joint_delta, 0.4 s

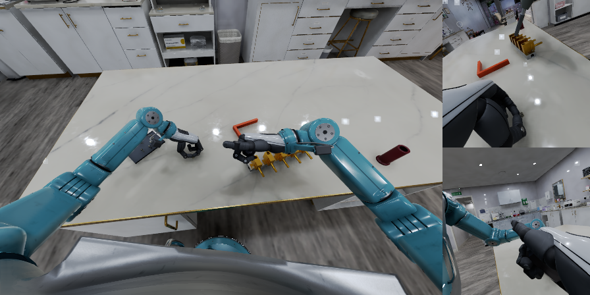R joints 41 35 -41 115 109 -63 1, 330 -7 198, -67 55 -50, 49 83 26, 0, tips 66 95 79, 22 31 68, 5 29 66. L joints 40 32 -33 91 73 -80 -24, 462 154 11, -33 -10 -94, -50 86 9, 0, tips 18 -40 106, 19 -53 108, 7 -45 66. Torso joints 250. Base. Camera 163 7 533, 57 6 -82, 10 -100 0

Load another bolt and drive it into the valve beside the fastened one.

R519462412518375476430500t498501500i500504492m501506491 L593376437331549435363500t501492496i502509494m500500500 B500500500
